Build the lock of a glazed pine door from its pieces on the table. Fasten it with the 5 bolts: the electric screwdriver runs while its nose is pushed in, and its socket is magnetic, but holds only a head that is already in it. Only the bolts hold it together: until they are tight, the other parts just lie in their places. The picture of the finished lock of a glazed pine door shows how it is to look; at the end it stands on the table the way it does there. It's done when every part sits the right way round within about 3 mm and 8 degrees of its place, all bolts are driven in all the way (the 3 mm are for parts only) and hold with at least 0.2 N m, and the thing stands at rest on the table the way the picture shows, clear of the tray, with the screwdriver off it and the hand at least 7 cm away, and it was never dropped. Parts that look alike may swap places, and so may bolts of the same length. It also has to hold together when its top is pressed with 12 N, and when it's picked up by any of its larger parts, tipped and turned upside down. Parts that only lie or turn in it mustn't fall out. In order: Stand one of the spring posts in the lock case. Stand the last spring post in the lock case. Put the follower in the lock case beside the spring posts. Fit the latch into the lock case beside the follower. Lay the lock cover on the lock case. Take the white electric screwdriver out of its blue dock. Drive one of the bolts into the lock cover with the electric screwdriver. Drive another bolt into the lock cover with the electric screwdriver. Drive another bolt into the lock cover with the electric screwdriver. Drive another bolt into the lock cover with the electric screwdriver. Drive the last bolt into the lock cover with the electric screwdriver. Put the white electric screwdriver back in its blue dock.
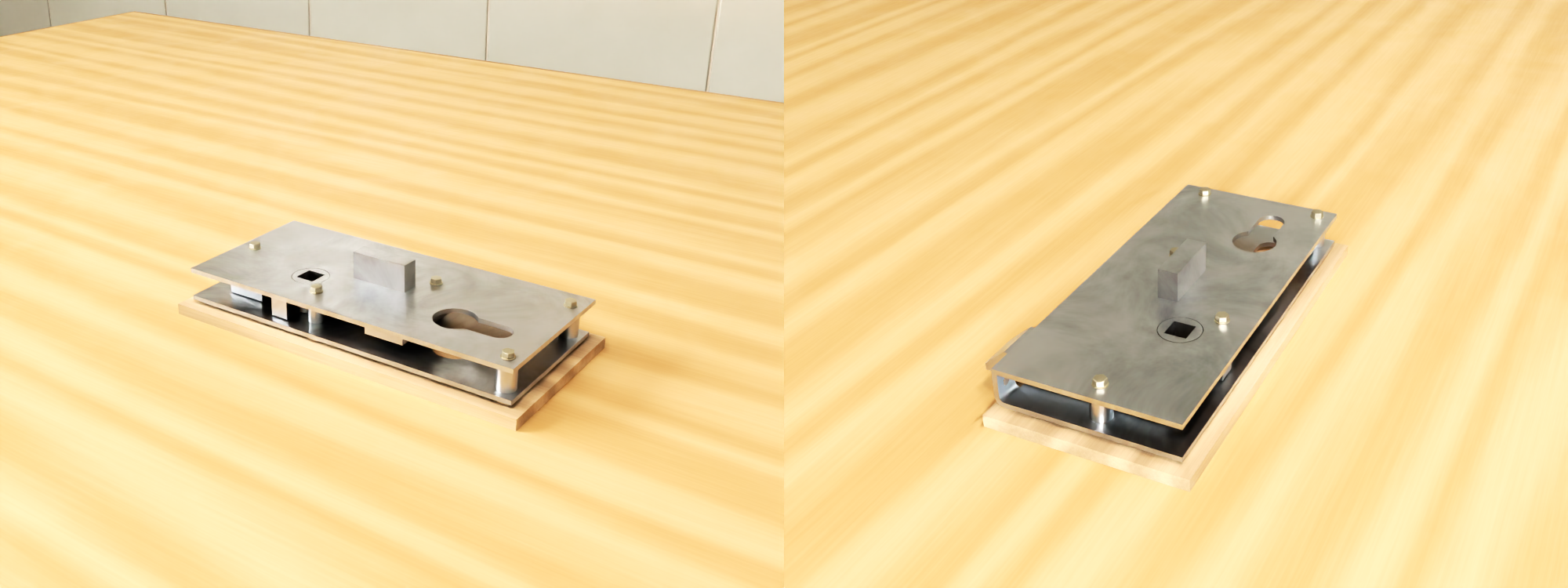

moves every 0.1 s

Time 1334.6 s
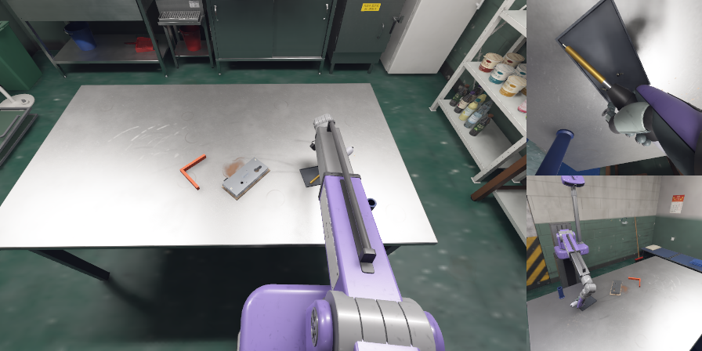C555 R583714401555529422500594535000t536566601i519531573m505529574r491526569l480527569e556666408 E501555

hold
Rr500502483
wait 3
Rl502500482
R500498499
R501495500
R501490501
R502484504502498499500l503500482
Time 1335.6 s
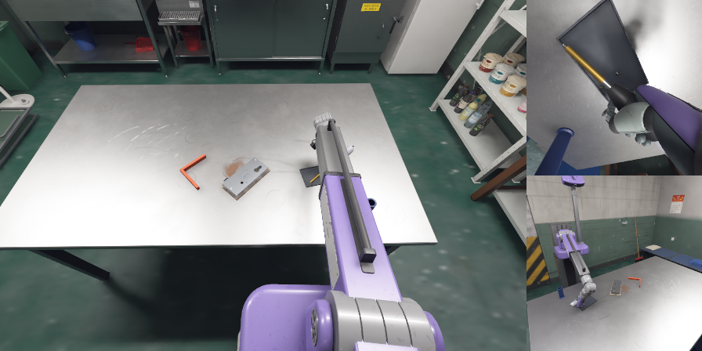C555 R583712402555529422500594535000t536566601i519531573m505529574r492526569l480527569e556664408 E501555

R500480507503497497500r501502482
R497477512505494494500
R492476516507492492500
R489477518509489490500
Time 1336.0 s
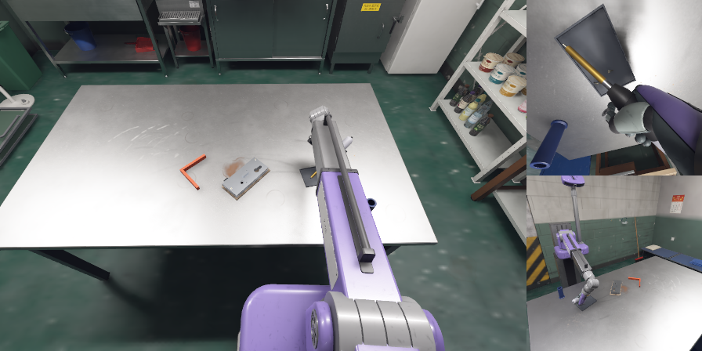C555 R582705407564529429505591541000t536566601i519531573m505529574r492526569l480527569e552658409 E501555

R486478519510488489500
R483480518511487489500r500502482
R481481517512486490500
R481483515512485490500
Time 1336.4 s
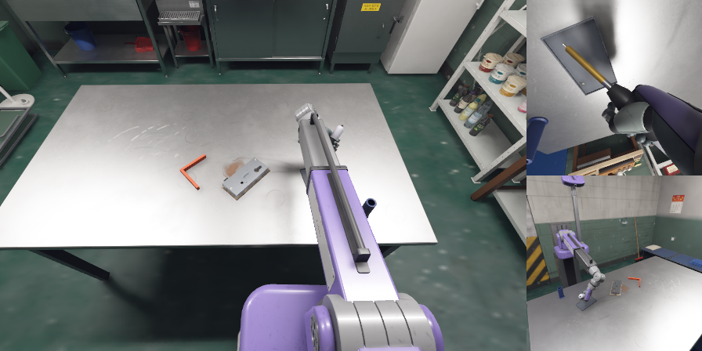C555 R576698415578528444509583554000t536566601i519531573m505529574r492526569l480527569e539654405 E501555

R481484514512485491500
R480485513512485491500
R478486511513485492500
R475488510513485493500r499502482
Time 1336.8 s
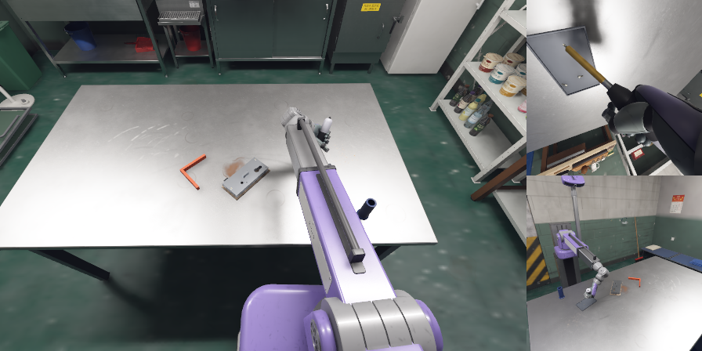C555 R569693420590525465507573568000t536566601i519531573m505529574r492526569l480527569e528652398 E501555

R474490508513485494500
R474490508513485495500
R472488507513484495500
R471488506513484496500
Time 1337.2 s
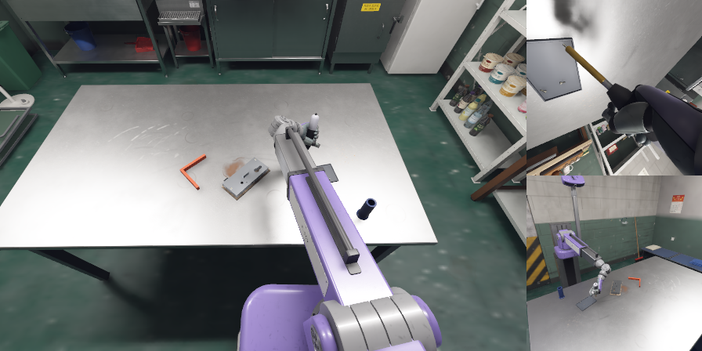C555 R559689425597521487498560580000t536566601i519531573m505529574r491526569l480527569e518652388 E501555

R469488505513484496500i501498491
R467489503513484497500
R466489501512483498500
R465489499512483499500
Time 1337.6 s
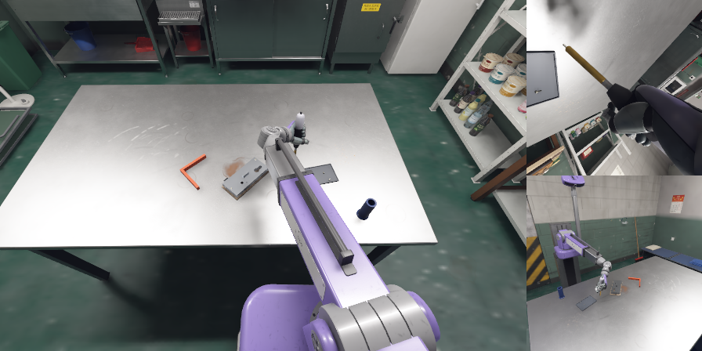C555 R547685427598517510483547587000t536566601i519531574m505529574r491526569l480527569e510653377 E501555

R464489499512483500500r500502483
R463490498512483500500
R462491497511482501500
R461491495511482502500
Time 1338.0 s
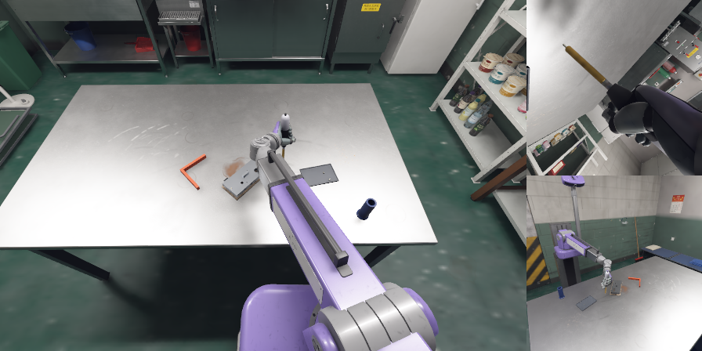C555 R532682428593513534463533587000t536566601i519531574m505529574r492526569l480527569e504654366 E501555

R461490494510482502500i501499491
R462492492510483502500
R465495492509484502500
R471500492507487503500
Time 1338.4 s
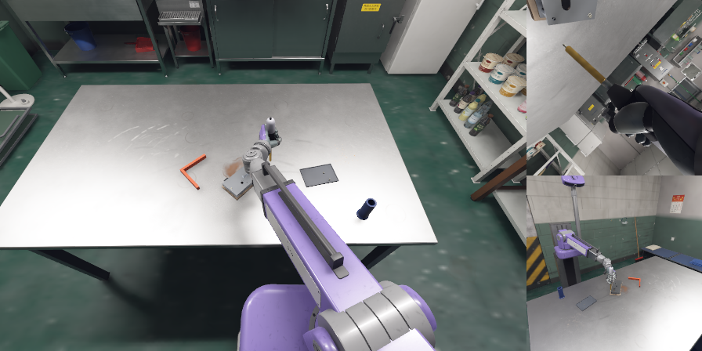C555 R517679426583509554445521581000t536566601i519531574m505529574r492526569l480527569e500656356 E501555

R478504494505490503500l503500481
R487507496502494502500
R494507498501497501500
R500506499
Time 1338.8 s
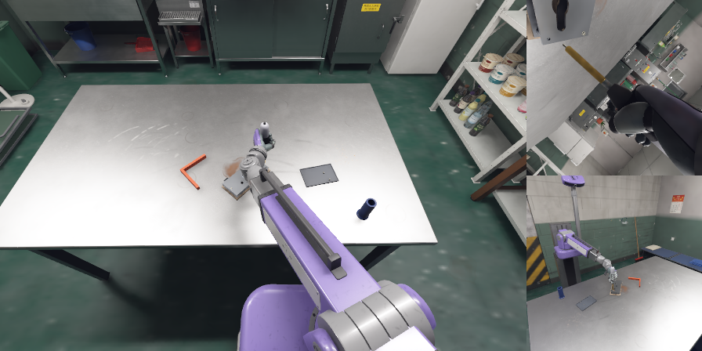C555 R512682426579508561439517577000t536566601i519531574m505529574r492526569l480527569e499660352 E501555

R502504499
R502502499499500501500
hold
R501498499
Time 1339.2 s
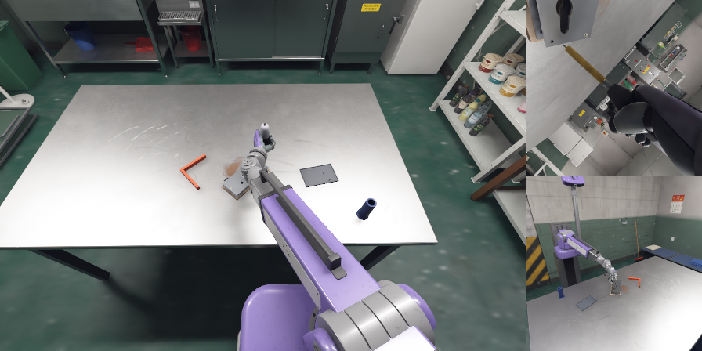C555 R513683426579509561439518577000t536566601i519531574m505529574r492526569l480527569e499661352 E501555

R501498499499500501500
Rr501502483
hold
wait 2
Rr500502483
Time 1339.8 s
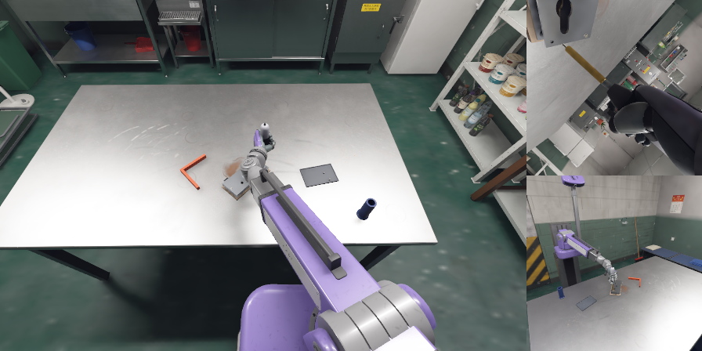C555 R513683426579509561439518577000t536566601i519531573m505529574r492526569l480527569e499660352 E501555

hold
Rl503500482
hold
hold
Rr499502483
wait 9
Rr500502483
hold
hold
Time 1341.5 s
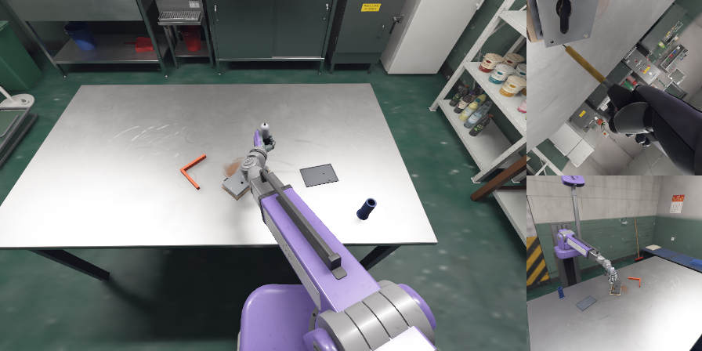C555 R513683426579509561439518577000t536566601i519531573m505529574r492526569l480527569e499660352 E501555

hold
hold
hold
Rl502500482
hold
hold
hold
hold
hold
Rl503500482
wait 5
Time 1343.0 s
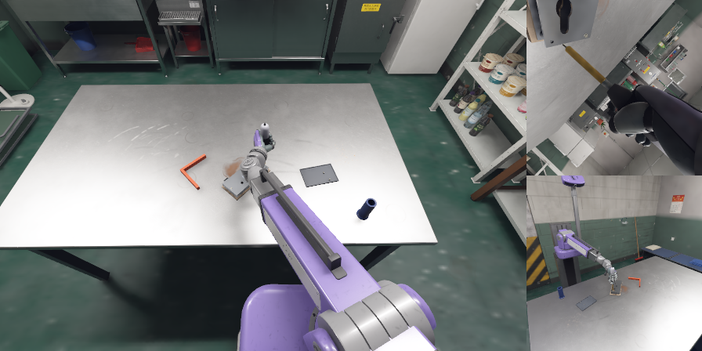C555 R513683426579509561439518577000t536566601i519531573m505529574r492526569l480527569e499660352 E501555

hold
hold
hold
hold
hold
hold
Rt499505498
hold
hold
Rt498505497
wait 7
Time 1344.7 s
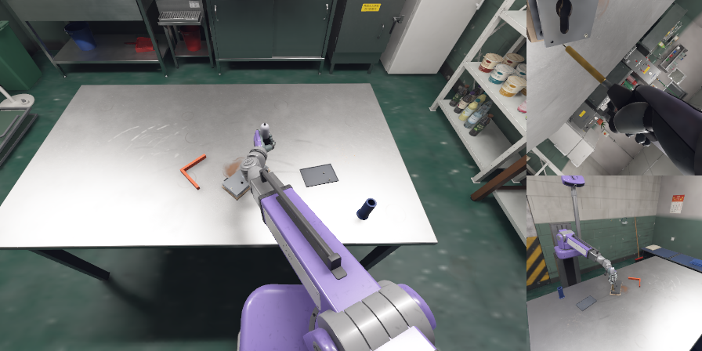C555 R513683426579509561439518577000t537565602i519531573m505529574r492526569l480527569e499660352 E501555

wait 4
Rr501502483
Ri500499491
hold
Rt497504497
Rr500502483
hold
Ri501499491
hold
hold
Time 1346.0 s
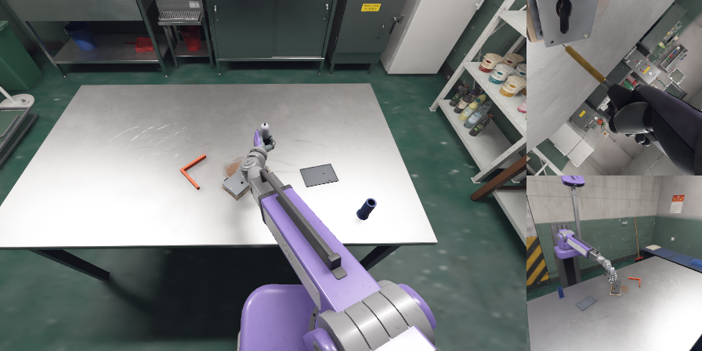C555 R513683426579509561439518577000t536566601i519531573m505529574r492526569l480527569e499660352 E501555

Rr499502483
hold
Rt498504499
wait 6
Rt498505497
Rr500502483l503501482
hold
hold
hold
hold
Rl503500482
Rt498505496
Ri502499492
hold
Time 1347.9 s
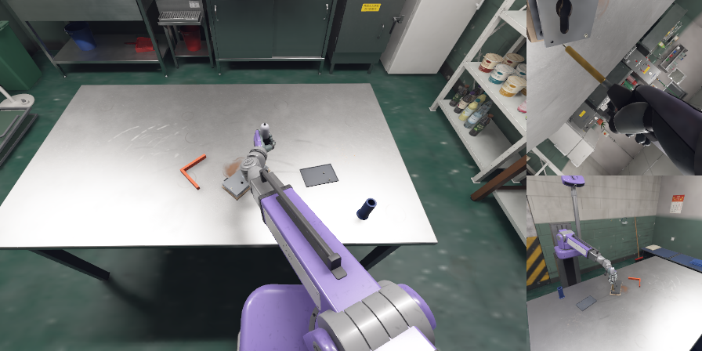C555 R513683426579509561439518577000t536566601i519531574m505529574r492526569l480527569e499660352 E501555

hold
hold
Rt498504498
Rl502500482
Ri501499491
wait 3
Ri500499491
R502499498
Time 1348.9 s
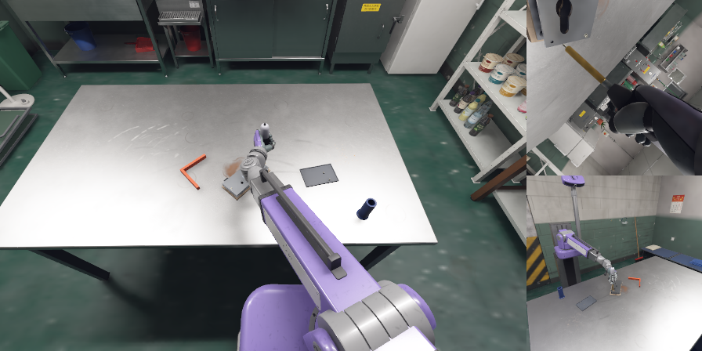C555 R513683426579509561439518577000t536566601i519531573m505529574r492526569l480527569e499660352 E501555

R503499497t498504498l503500482
R505500496
R506500495
R506502495
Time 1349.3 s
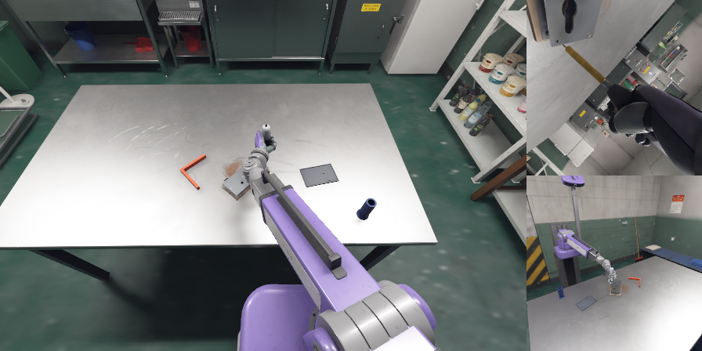C555 R514684424579509561439518577000t536565601i519532573m505529574r492526569l480527569e501661351 E501555

R505502496
R503502498
R501502499
R500502499
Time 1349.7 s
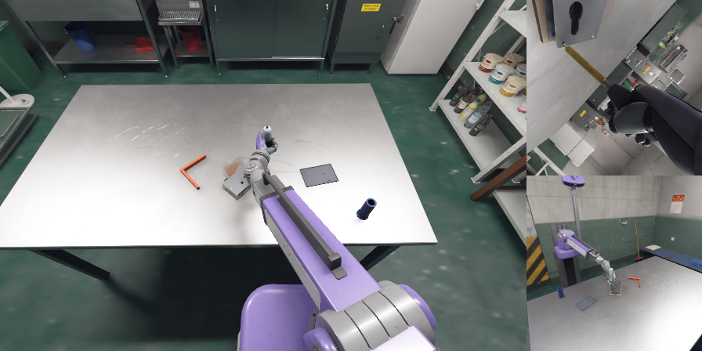C555 R515685424579509561439518577000t536565601i519532573m505529574r492526569l480527569e501662351 E501555

R500502499
R501501500
R501501500i501499492
hold
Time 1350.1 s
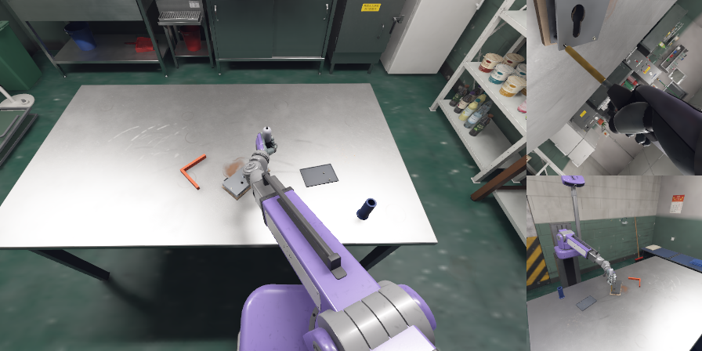C555 R515686424579509561439518577000t536565601i519532573m505529574r492526569l480527569e501663351 E501555

hold
Rr501502483
hold
R501499499
hold
Rr500502483
hold
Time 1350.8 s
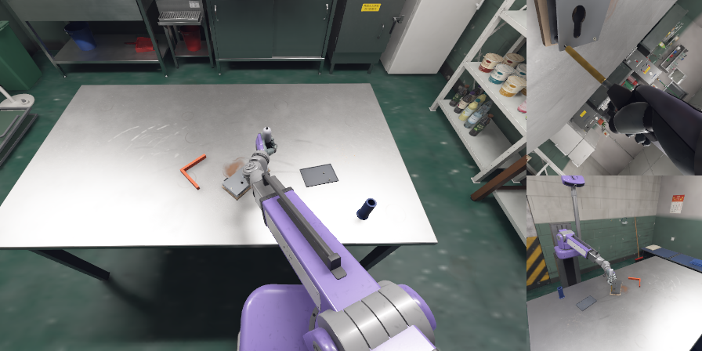C555 R514686424579509561439518577000t536565601i519532574m505529574r491526569l480527569e501663351 E501555

hold
hold
hold
Rr499502483
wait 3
R502499500
R502501500
R502502500
R502504500
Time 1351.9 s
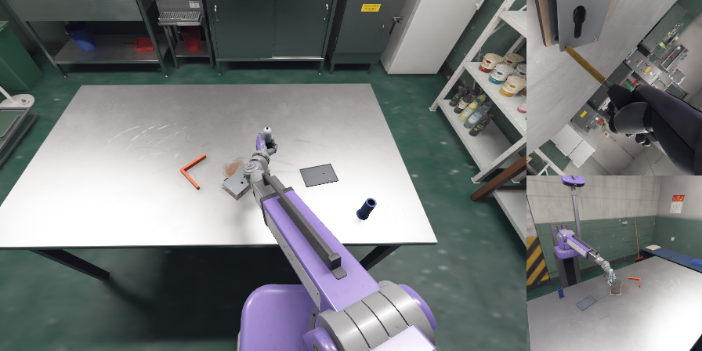C555 R515687424579510561439518577000t536565601i519532574m505529574r491526569l480527569e501663351 E501555

hold
R501502500
hold
R501501500r500502483
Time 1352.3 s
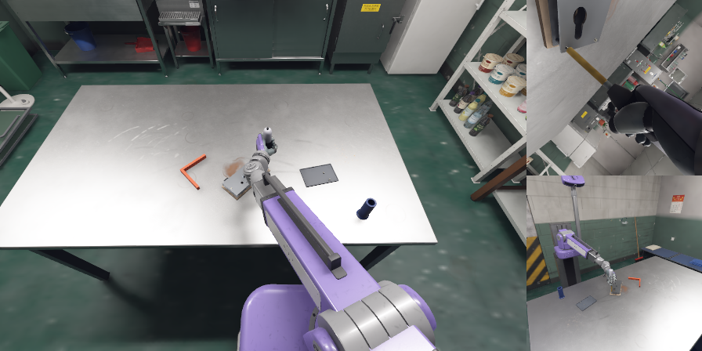C555 R515687424579511561439517577000t536565601i519532574m505529574r491526569l480527569e501663351 E501555

R501502500
hold
R501502500
Ri501498492r501503483
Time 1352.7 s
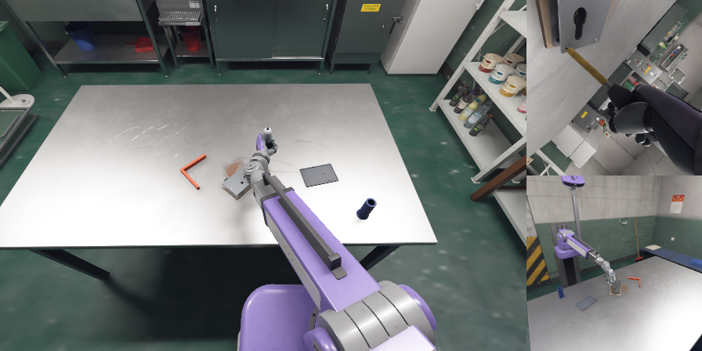C555 R515688424579511561438517577000t536565601i519532574m505529574r491526569l480527569e501663352 E501555

R501502500
hold
R501502500
hold
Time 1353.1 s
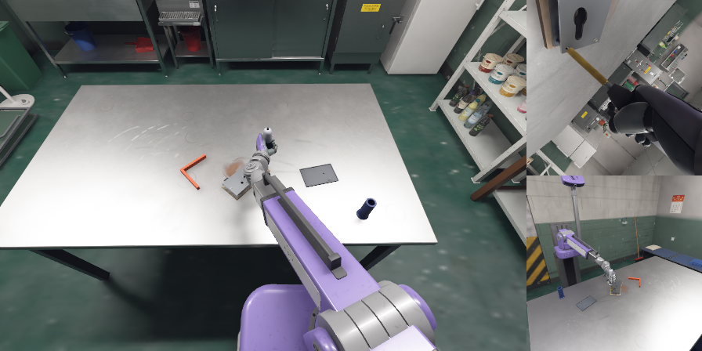C555 R515688424579511561438517577000t536565601i519531574m505529574r492526569l480527569e501663352 E501555

R502503500t498505498
hold
R501502500r500502483
hold
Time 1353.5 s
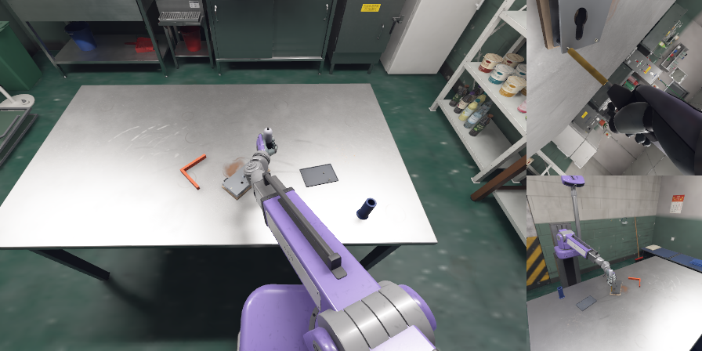C555 R515688424579511561438517577000t536565602i519531574m505529574r492526569l480527569e502664352 E501555

Ri501499491
R501503500
hold
hold
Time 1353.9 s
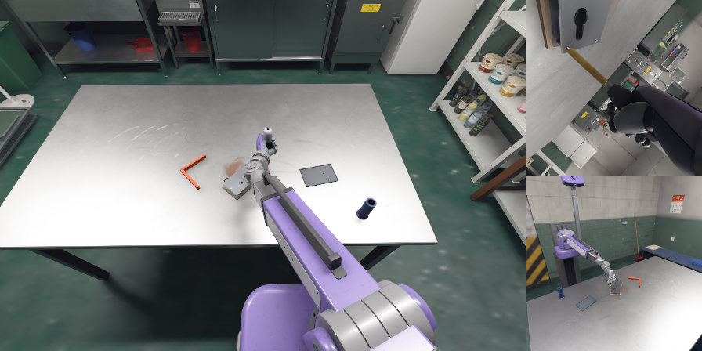C555 R515688425579511561438517577000t536565602i519531574m505529574r492526569l480527569e502664352 E501555

hold
hold
hold
hold
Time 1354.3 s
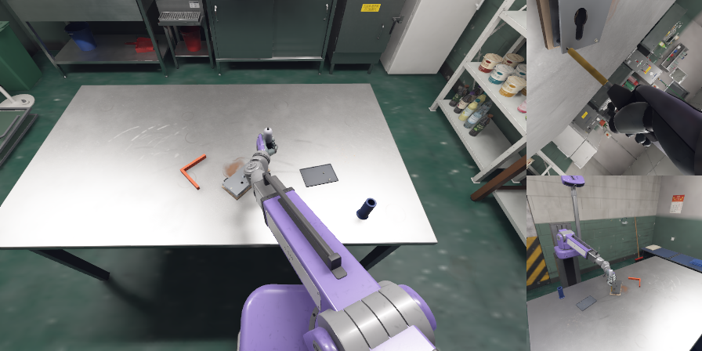C555 R515688425579512561438517577000t536565602i519531574m505529574r492526569l480527569e502664352 E501555

hold
hold
hold
Rr500502483
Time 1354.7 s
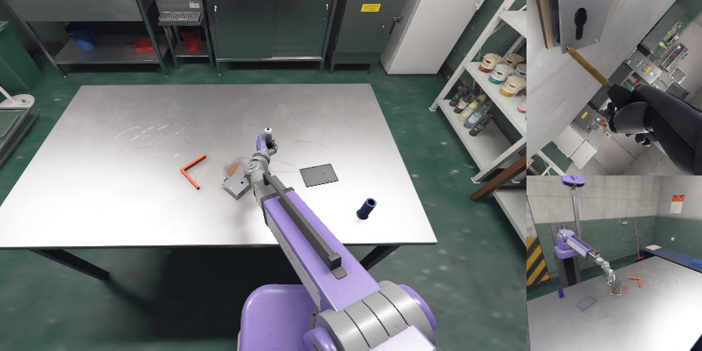C555 R515688425579512561438517577000t536565602i519531574m505529574r492526569l480527569e502663352 E501555

hold
R501502500
hold
hold
